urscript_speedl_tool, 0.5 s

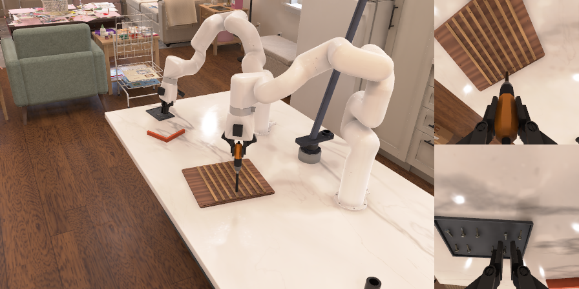R -254 938 2045, -18 97 -13, 64 2 -76, 11. L 96 764 1329, 0 100 0, 98 -1 -20, 27. Camera 1740, 1 49 87, 100 -2 0

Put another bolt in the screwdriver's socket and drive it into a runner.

speedl(in_tool([0.005, -0.002, 0.020, 0.00, 0.00, 0.01]), a=5) # right
rq_move(223) # right
speedl(in_tool([0.000, -0.001, 0.003, 0.00, 0.00, 0.00]), a=5) # left
rq_move(252) # left
